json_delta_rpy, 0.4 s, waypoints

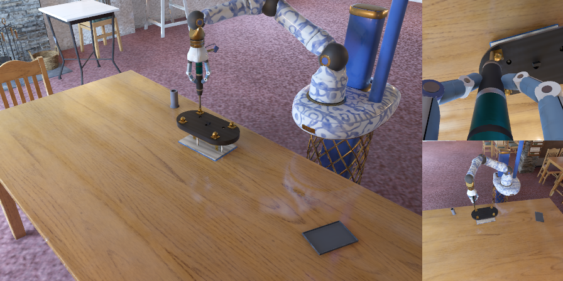R 360 -441 259, -3 1 -100, 66 75 -1, 22, tips 0 -22 145, 17 10 146, -14 8 146. Base. Camera 1393 694 933, -59 -60 -54, -72 70 0

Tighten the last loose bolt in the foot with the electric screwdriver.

{"arm": {"position": {"x": 0.3, "y": 0.1, "z": 6.3}, "rotation": {"roll": -0.2, "pitch": 0.0, "yaw": 0.0}, "grip": 0.14, "thumb": {"thumb_x": 0.0, "thumb_y": 29.5, "thumb_z": -17.4}, "index": {"index_x": -35.9, "index_y": -22.1, "index_z": -30.0}, "middle": {"middle_x": 34.6, "middle_y": -19.8, "middle_z": -30.8}}, "base": {"forward": -0.1, "left": 0.1, "turn_left": 0.0}}
